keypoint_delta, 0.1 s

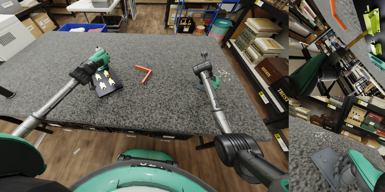R 375 493 411, 5 95 30, 98 1 -20, 0, tips 18 40 106, 20 53 107, 7 44 64, -10 42 57, -22 41 52. L -257 334 516, -42 7 91, -91 -9 -41, 0, tips 34 -64 103, 20 -40 66, 5 -38 66, -9 -34 62, -22 -33 59. Base. Camera 509, -1 83 55, 100 2 0

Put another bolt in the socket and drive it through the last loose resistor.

R497487493484496513493498513t500503498i500497498m500501498r500500499l500500499 L501502499499496501499496501t500499499i501492492m500493493r500493493l500491488 B500500500
